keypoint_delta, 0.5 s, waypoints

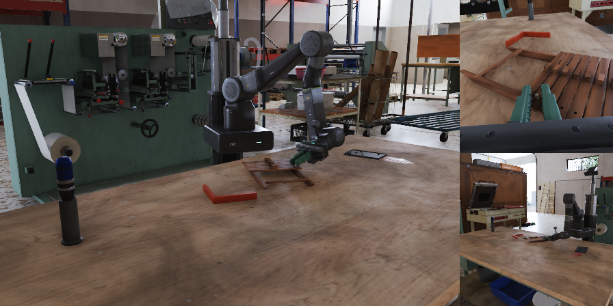R 229 379 1474, -72 26 -64, -66 0 75, 14. Base. Camera 420, 0 23 97, 100 1 0

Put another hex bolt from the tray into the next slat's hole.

R510485510500500500500500500 B500500500
